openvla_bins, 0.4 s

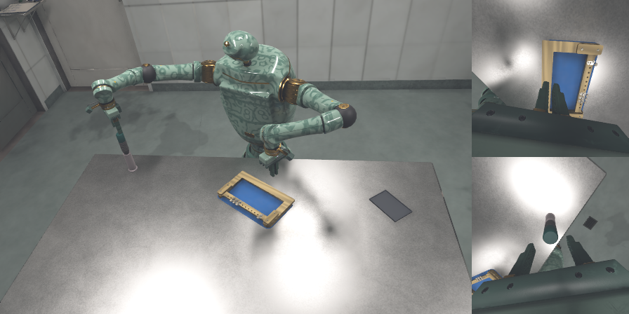R -559 -138 1770, 11 74 66, -56 -51 66, 62. L 161 66 1591, 11 74 66, -79 47 -40, 8. Base. Camera 1282, -11 -74 -66

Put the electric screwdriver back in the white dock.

done
